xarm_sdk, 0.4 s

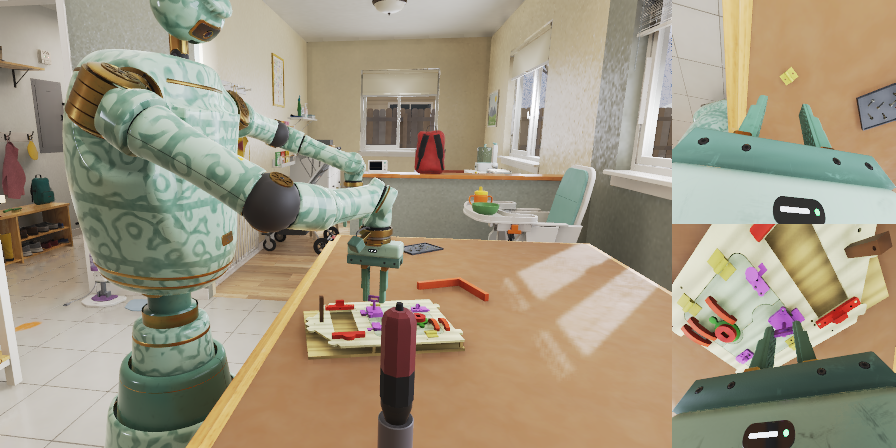R 484 -14 66, 0 0 -100, -98 18 0, 25. L 363 627 91, 0 0 -100, 100 0 0, 46. Base. Camera 537 -912 410, -15 97 -20, 99 15 0
right.set_servo_cartesian([484.0, -14.0, 66.5, 179.8, -0.1, -100.3])
right.set_gripper_position(192)
left.set_servo_cartesian([363.4, 626.9, 91.3, 179.9, 0.3, 90.0])
left.set_gripper_position(352)
base.move(0.0, 0.0, 0.0)

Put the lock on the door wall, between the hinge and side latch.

right.set_servo_cartesian([482.1, -13.8, 64.0, 179.8, -0.2, -100.3])
right.set_gripper_position(115)
left.set_servo_cartesian([363.9, 626.9, 91.2, 180.0, 0.2, 90.0])
base.move(0.0, 0.1, 0.0)
